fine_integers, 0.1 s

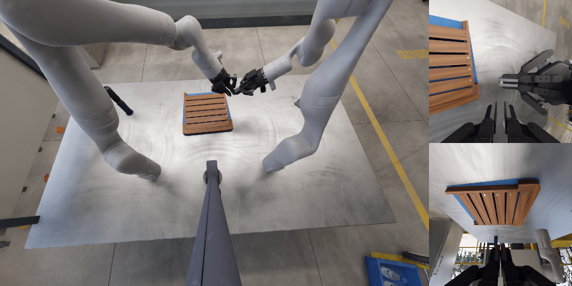R 402 -156 216, 0 77 -64, -100 0 -1, 2. L 367 -107 253, 0 -54 -84, 0 -84 54, 12. Camera -104 -3 800, 36 -2 -93, -6 -100 0
40158,-15612,21620,-17013,16996,7882,179,36706,-10652,25265,25765,16,-38,1200

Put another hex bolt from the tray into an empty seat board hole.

40170,-15617,21623,-17018,16995,7875,0,37005,-10720,25221,25766,17,-36,1200
